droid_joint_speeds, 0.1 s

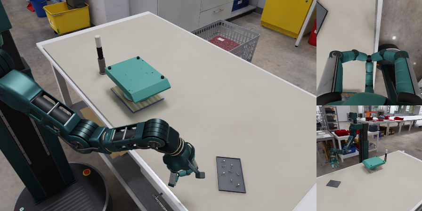R joints -34 47 74 17 -84 157, 541 354 86, 0 0 -100, -48 -87 0, 11, tips 0 -14 135, 12 7 135, -12 7 135. Torso joints 546. Base. Camera 859 26 813, -59 46 -67, 61 79 1

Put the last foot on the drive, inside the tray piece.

[0.00, 0.01, -0.02, 0.01, 0.01, -0.01, 1.00, 0.000, 0.000, 0.000, 0.000, 0.000, 0.000, 0.000, 0.000, 0.000, 0.000, -0.233, 0.000, 0.00]
